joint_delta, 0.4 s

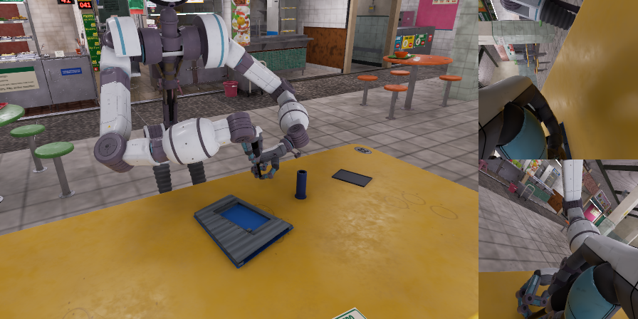R joints 64 16 -60 96 99 -81 -70, 480 189 936, -17 29 -94, -67 66 33, 23, tips 22 30 153, 34 72 154, 10 75 155. L joints 5 55 -14 112 113 -60 -155, 458 228 809, 59 -59 -55, 71 71 0, 0, tips 25 -51 133, 28 -66 135, 9 -55 81. Torso joints 517. Base. Camera 1529 -368 1458, -83 38 -42, 43 90 -3

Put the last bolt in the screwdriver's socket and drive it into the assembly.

R499499499497498500497485t503532490i497485493m498480490 L500500500500500500500500t501497499i500502499m500500500 B500500500
